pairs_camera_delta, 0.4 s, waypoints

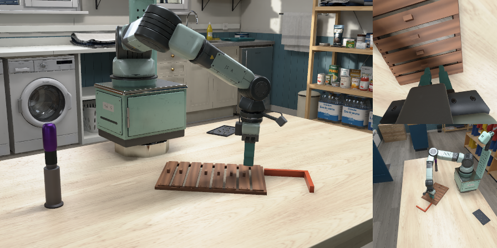R 187 108 1367, -3 97 26, 17 -25 95, 22. Camera 1243, 1 -97 -24

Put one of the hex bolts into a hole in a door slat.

position x=+33 y=-22 z=+83 rotation rx=+1.4 ry=+6.4 rz=+8.5 grip=-9
